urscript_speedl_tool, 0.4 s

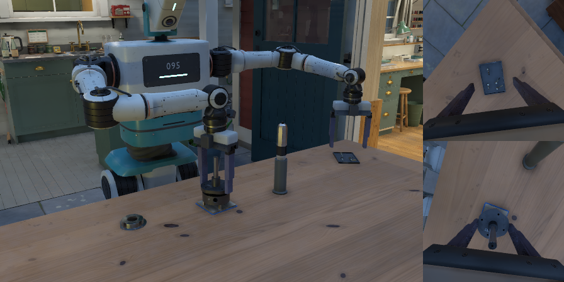R 6 471 1076, 0 100 0, 74 0 -68, 86. L 516 480 1461, 0 100 0, 99 0 -10, 112. Base. Camera 540, 0 30 95, 100 1 0

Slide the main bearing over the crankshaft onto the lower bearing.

speedl(in_tool([0.000, 0.000, 0.009, 0.00, 0.00, 0.00]), a=5) # right
rq_move(104) # right
speedl(in_tool([0.000, 0.000, 0.000, 0.00, 0.00, 0.00]), a=5) # left
rq_move(32) # left
set_base([0.000, 0.000, 0.000])
